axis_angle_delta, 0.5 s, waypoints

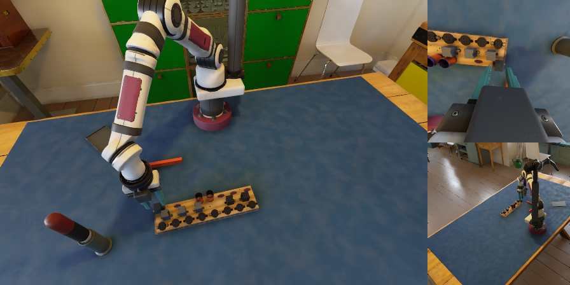R 391 -236 67, 0 0 -100, 5 -100 0, 33. Camera 654 -95 614, -63 9 -77, 18 98 -3

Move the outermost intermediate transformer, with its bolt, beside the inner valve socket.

position: 0.1 0.0 -2.5
